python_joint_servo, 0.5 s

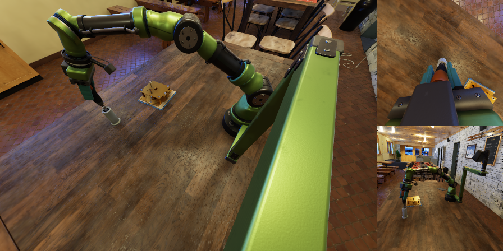R joints -27 51 8 43 -24 80 -36, 545 337 196, 24 24 -94, 71 -71 0, 34. Camera 19 441 534, 30 -46 -83, -84 -55 0
arm.servo_j([-0.473, 0.886, 0.132, 0.744, -0.415, 1.390, -0.636])
arm.gripper.move(0.034)

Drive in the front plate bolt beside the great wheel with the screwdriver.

arm.servo_j([-0.422, 0.766, 0.132, 0.742, -0.441, 1.553, -0.776])
arm.gripper.move(0.000)
